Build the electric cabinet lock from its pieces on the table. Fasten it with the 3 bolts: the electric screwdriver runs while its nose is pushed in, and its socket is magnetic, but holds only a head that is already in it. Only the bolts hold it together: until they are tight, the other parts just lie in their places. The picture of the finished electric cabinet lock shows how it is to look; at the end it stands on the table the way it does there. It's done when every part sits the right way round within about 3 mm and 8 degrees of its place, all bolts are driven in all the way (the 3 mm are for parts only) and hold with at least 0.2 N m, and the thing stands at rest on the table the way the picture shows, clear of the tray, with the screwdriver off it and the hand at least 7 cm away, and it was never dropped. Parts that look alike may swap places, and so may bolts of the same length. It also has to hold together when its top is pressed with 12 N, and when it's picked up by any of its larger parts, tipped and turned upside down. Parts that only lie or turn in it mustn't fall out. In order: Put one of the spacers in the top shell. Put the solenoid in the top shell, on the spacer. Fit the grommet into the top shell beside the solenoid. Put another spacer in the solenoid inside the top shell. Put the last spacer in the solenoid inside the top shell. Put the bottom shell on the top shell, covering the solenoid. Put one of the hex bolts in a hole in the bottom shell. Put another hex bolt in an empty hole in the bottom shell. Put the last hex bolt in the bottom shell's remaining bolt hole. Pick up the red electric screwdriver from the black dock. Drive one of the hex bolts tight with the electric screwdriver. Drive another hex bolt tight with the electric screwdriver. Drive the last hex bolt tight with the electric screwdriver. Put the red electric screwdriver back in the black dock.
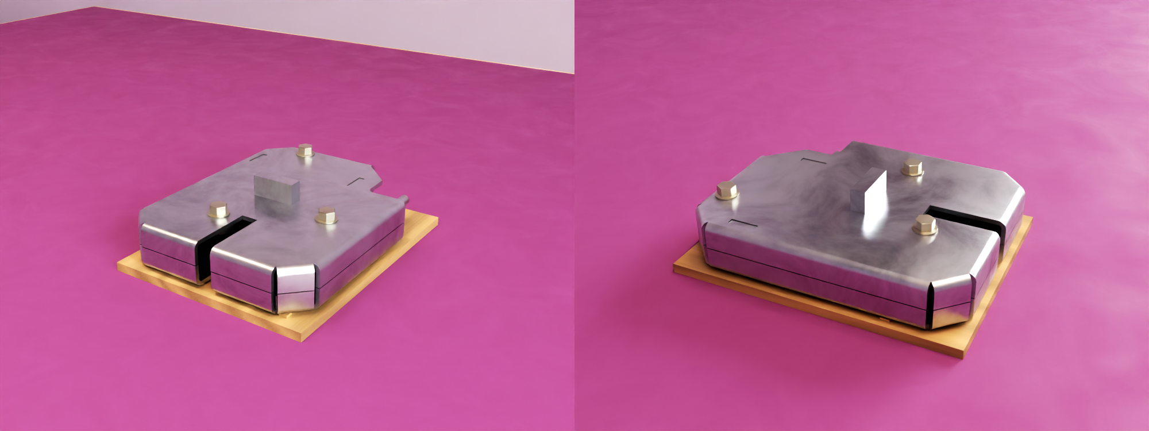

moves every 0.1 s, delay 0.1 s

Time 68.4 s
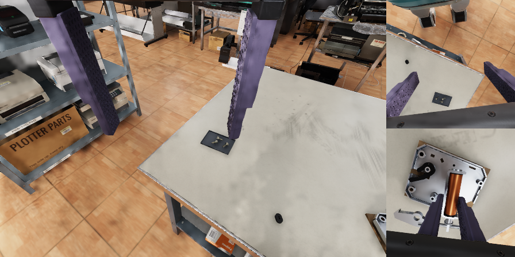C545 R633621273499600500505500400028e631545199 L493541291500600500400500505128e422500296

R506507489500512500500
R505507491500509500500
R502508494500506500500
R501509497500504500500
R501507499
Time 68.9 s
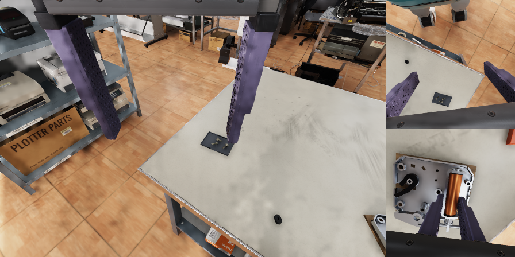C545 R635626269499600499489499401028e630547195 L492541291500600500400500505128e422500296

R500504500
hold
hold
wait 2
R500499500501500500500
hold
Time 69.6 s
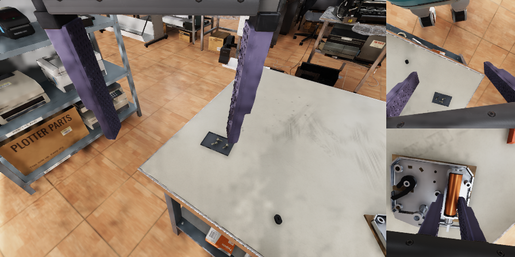C545 R635628269499600499488499401028e630547195 L492541291500600500400500505128e422500296

hold
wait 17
R500498500499500499500
R499498500497500497500
R498498500497500497500
R499500499
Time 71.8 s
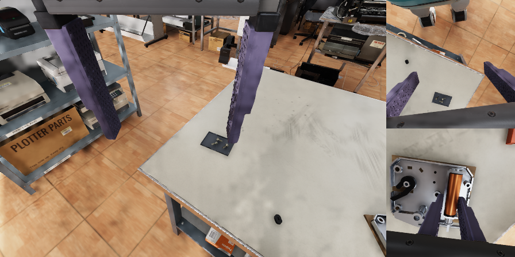C545 R635628269502600497488498401028e630546197 L492541291500600500400500505128e422500296

R500502499
R500503500500500500500
R500503500
R500502500
R500501500
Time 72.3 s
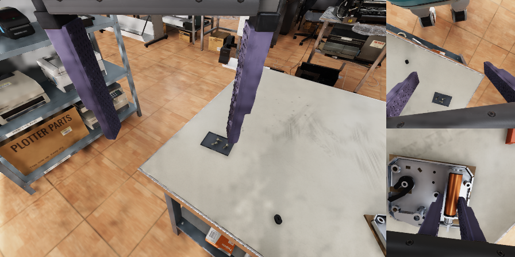C545 R635630269503600496488496401028e631545198 L492541291500600500400500505128e422500296

R499500501
hold
R499499500
R499500499
R500500498
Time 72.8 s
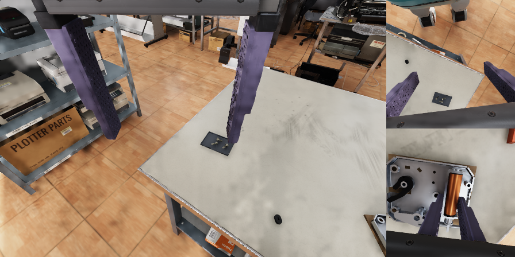C545 R635631269503600496488496401028e631545198 L492541291500600500400500505128e422500296

hold
R501499500
R501499501
R501500501
R500500502
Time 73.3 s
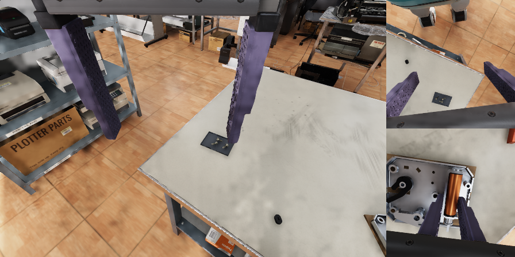C545 R635631268502600496488496401028e631545198 L492541291500600500400500505128e422500296

hold
R499501501
hold
R500501501
R500501501
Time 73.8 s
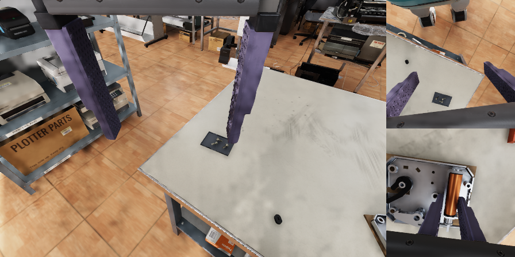C545 R635632268503600495488496401028e631545199 L492541291500600500400500505128e422500296

R500502501500500500500e500503501
R500503501
R500503501
R500503501501500500500
R500504501502500500500
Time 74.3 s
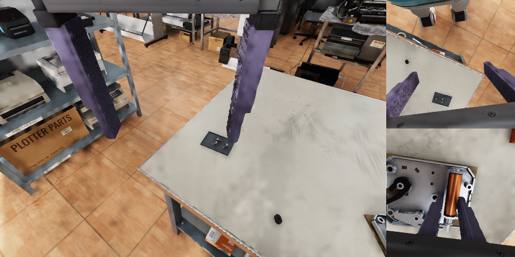C545 R635634268503600495489496401028e631545199 L492541291500600500400500505128e422500296

R500503501503500501500
R500504500504501501500
R500503500503501501500
hold
R500501500
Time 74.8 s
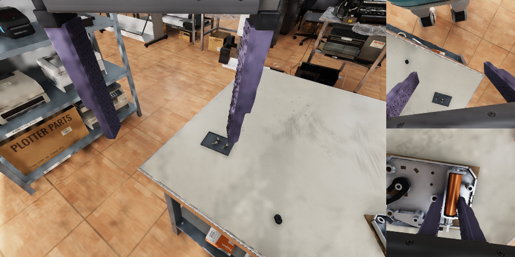C545 R635636268501600500488500401028e631546197 L493541291500600500400500505128e422500296

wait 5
R500500500
R500501501500500500514
R500501501500500500508
hold
hold
hold
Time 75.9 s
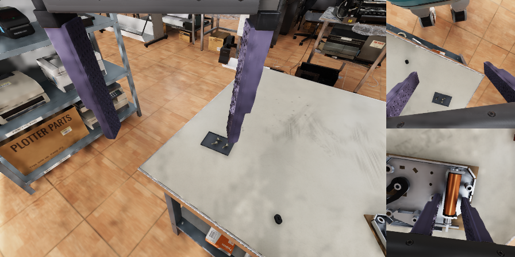C545 R635636269501600500489500401035e631546197 L493541291500600500400500505128e422500296

hold
R500499500
R500497500
R500493499
R500487499
R500482500
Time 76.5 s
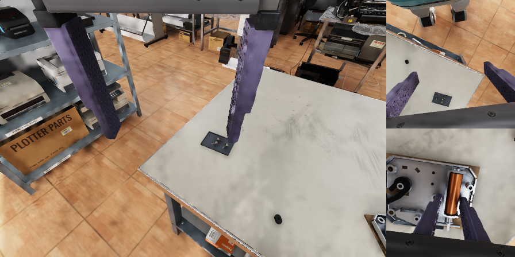C545 R635634269501600500488500401036e630546196 L492541291500600500400500505128e422500296

R500479500
R500481500
R500486500e499504497
R500492500
R500496500
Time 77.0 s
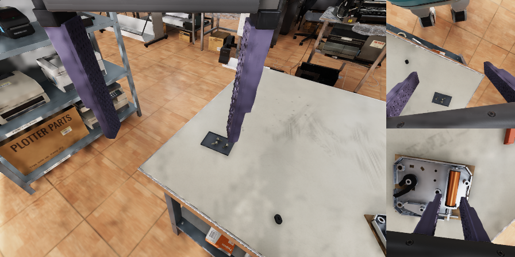C545 R635624269501600500488500401036e630546194 L493541291500600500400500505128e423500296

hold
hold
hold
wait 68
L499500500
L497499502e495496498
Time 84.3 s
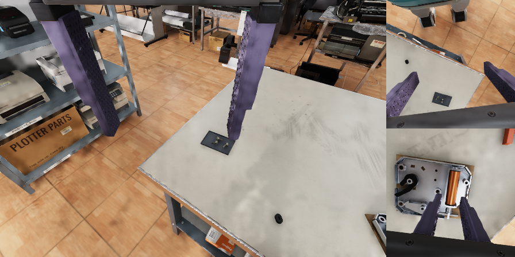C545 R635622269501600500488500401036e630546194 L492540291500600500400500505128e422500296

L493499504e491494495
L488499507e485493492
L483498509e482493490
L481498510e480493489
L481499511e481494488
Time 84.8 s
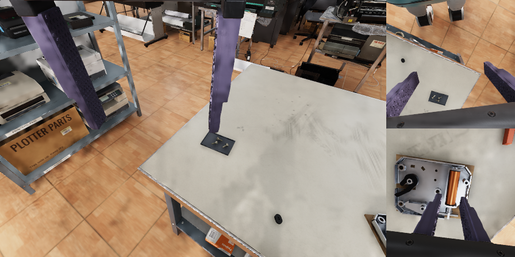C545 R635623269501600500488500401036e630546194 L486540295500600500400500505128e416498293

L482499510e483494487
L484498509e485494488
L488499507e489495491
L492500505
hold
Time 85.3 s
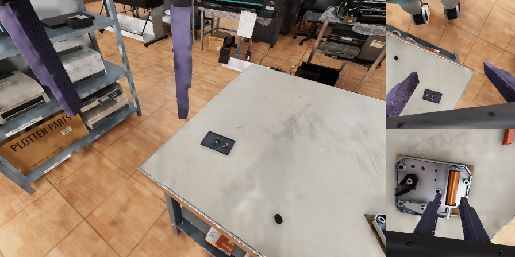C545 R635623269501600500488500401036e630546194 L477539300501600500400501505128e407494286

hold
hold
hold
B500500498
R502500496500501500500 L502500501500501500500 B500500489
R505500488500503500500 L508500502500503500500 B500500474
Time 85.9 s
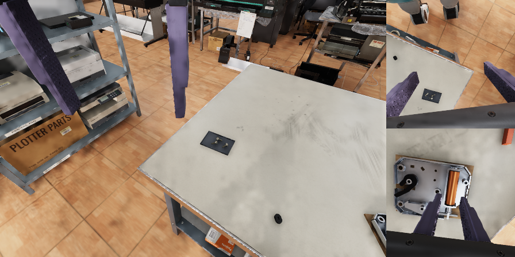C545 R635623268501600500488500401036e630546195 L477539300500600500400500505128e407494286

R509501477500504500500 L515500502500505500500e513496503 B500500458
R511501471500505500500 L519500502500506500500 B500500445
R509500471500506500500e485505475 L517499503500505500500 B500500438
R506500478500505500500 L513500502500504500500 B500500436
R503500489 L507501501 B500500439
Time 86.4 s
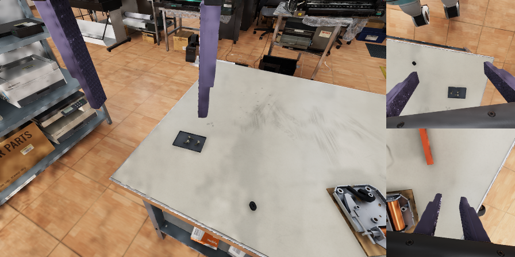C545 R640623255501600500479500402036e623548182 L486540301500600499401500515128e415493289

R500500499 L500500500 B500500447
R497500510500498500500 L494500500501498500500 B500500460
R494500520500496500500 L487500498501496500500 B500500476
R491500528499495500500 L482500497500494500500
R489499529499494500500 L481500497499494500500
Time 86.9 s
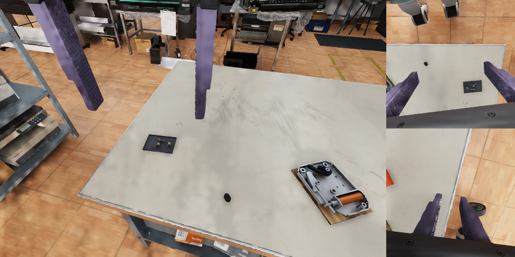C545 R638623260501600500482500402036e624547185 L483540301500600500401500511128e412493288

R491499523500495500500e510500521 L486500498500496500500
R496500512 L493500498500498500500
R499500505 L498500498500499500500
R499500501500499500500 L499500500
R500500500
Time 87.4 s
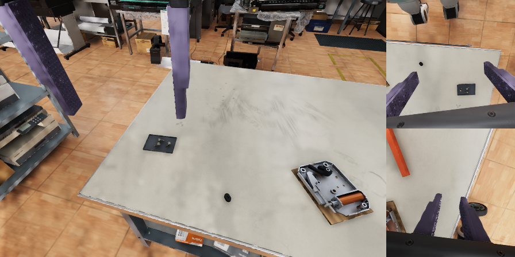C545 R635623268501600500488500401036e629546194 L478540300500600500400500505128e407494286

R500500500
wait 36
R500499501 L501501500500500500484
R498496504501500500500 L503504501500499500500
R496493508 L505509503500498500467
R493488514502500501500 L509516504500498500500
